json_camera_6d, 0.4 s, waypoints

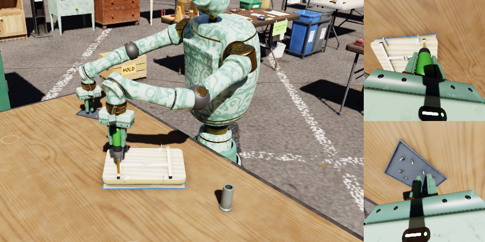R -468 -62 1811, -11 83 54, -83 22 -51, 14. L -225 73 1250, -5 88 46, -97 -15 17, 33. Base. Camera 849, 6 -88 -47
{"right": {"position": [-0.468, -0.062, 1.811], "rotation": [0.539, 0.508, -0.672, -0.835, 0.217, -0.506], "gripper": 0.014}, "left": {"position": [-0.225, 0.073, 1.250], "rotation": [-0.219, 0.442, -0.870, -0.974, -0.149, 0.170], "gripper": 0.033}, "base": [0.000, 0.000, 0.000]}

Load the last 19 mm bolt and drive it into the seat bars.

{"right": {"position": [-0.469, -0.062, 1.811], "rotation": [0.539, 0.508, -0.672, -0.835, 0.217, -0.506], "gripper": 0.014}, "left": {"position": [-0.226, 0.077, 1.252], "rotation": [-0.220, 0.446, -0.868, -0.974, -0.149, 0.170], "gripper": 0.023}, "base": [0.000, 0.000, 0.000]}
